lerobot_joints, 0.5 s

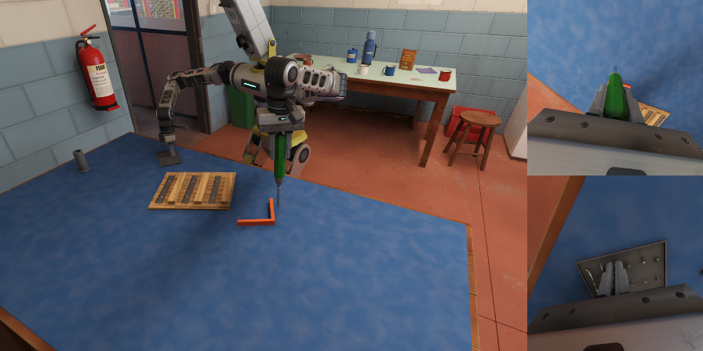R joints 64 63 -85 111 -107 78 -110, 388 -282 15, 0 1 -100, 37 93 0, 3. L joints 129 56 -115 55 -78 109 49, 466 498 351, 0 1 -100, 80 -60 0, 28. Torso joints 360. Base. Camera 977 959 734, -59 -60 -55, -71 70 -1
{"right_j1.pos": 64.4, "right_j2.pos": 63.5, "right_j3.pos": -84.5, "right_j4.pos": 110.6, "right_j5.pos": -106.8, "right_j6.pos": 77.9, "right_j7.pos": -109.9, "right_grip.pos": 3, "left_j1.pos": 129.5, "left_j2.pos": 55.9, "left_j3.pos": -115.3, "left_j4.pos": 54.8, "left_j5.pos": -77.6, "left_j6.pos": 108.6, "left_j7.pos": 49.1, "left_grip.pos": 25, "t1.pos": 359.7, "forward.pos": 0.0, "left.pos": 0.0, "turn_left.pos": 0.0}

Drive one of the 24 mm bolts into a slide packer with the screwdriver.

{"right_j1.pos": 64.3, "right_j2.pos": 63.6, "right_j3.pos": -84.6, "right_j4.pos": 110.6, "right_j5.pos": -107.0, "right_j6.pos": 77.7, "right_j7.pos": -109.9, "right_grip.pos": 0, "left_j1.pos": 129.6, "left_j2.pos": 55.8, "left_j3.pos": -115.3, "left_j4.pos": 54.7, "left_j5.pos": -77.6, "left_j6.pos": 108.7, "left_j7.pos": 49.1, "left_grip.pos": 0, "t1.pos": 359.7, "forward.pos": 0.0, "left.pos": 0.0, "turn_left.pos": 0.0}
